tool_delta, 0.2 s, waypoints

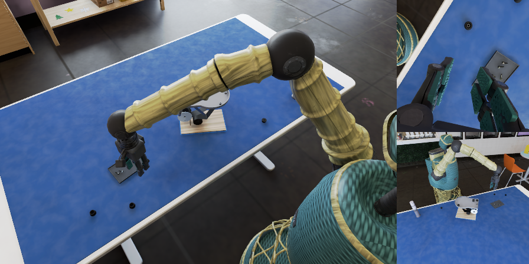R -218 807 472, 0 100 0, -84 0 54, 42. Base. Camera 981, 0 79 61, 100 0 0

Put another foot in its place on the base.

R541494531500501500500
